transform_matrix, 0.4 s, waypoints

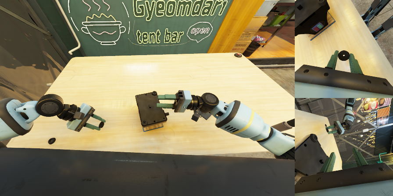R 429 -44 214, 0 100 0, 0 0 100, 54. L 356 247 103, 0 -55 -83, -83 47 -31, 34. Base. Camera 172 3 578, 60 2 -80, 4 -100 0
right matrix: -1.000 -0.003 0.000 0.429 0.000 0.003 1.000 -0.044 -0.003 1.000 -0.003 0.214; gripper: 0.054
left matrix: -0.562 -0.827 0.001 0.356 -0.690 0.469 -0.551 0.247 0.455 -0.310 -0.835 0.103; gripper: 0.034
base: 0.000 0.000 0.000

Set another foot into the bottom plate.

left matrix: -0.323 -0.946 0.007 0.387 -0.490 0.161 -0.857 0.159 0.810 -0.280 -0.515 0.152; gripper: 0.031
